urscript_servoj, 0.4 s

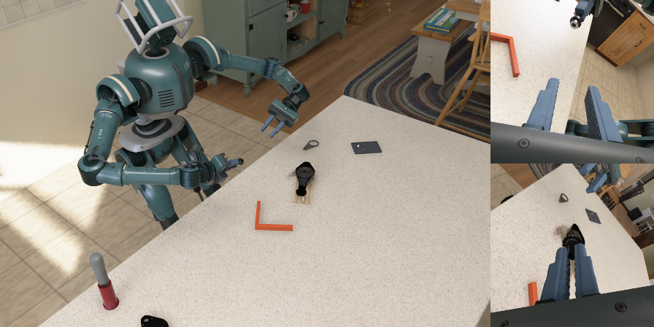R joints 71 54 -79 94 -33 50 -140, 484 -96 214, 2 95 -32, 50 27 82, 7. L joints 53 55 -53 98 -48 63 -46, 458 124 219, -3 -93 -36, -92 -12 37, 31. Torso joints 352. Base. Camera 1374 -1027 1199, -53 59 -61, 76 65 -4
servoj([1.2362, 0.9426, -1.3816, 1.6491, -0.5721, 0.8763, -2.4375]) # right
rq_move(238) # right
servoj([0.9198, 0.9621, -0.9264, 1.7139, -0.8382, 1.0930, -0.7985]) # left
rq_move(183) # left
set_torso([0.352])
set_base([0.000, 0.000, 0.0000])

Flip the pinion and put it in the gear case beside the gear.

servoj([1.0876, 0.7808, -1.2345, 1.5756, -0.3824, 0.8346, -2.7072]) # right
rq_move(254) # right
servoj([0.8665, 0.8271, -0.8842, 1.6008, -0.6640, 1.0342, -0.8721]) # left
rq_move(193) # left
set_base([0.000, 0.000, -0.0001])
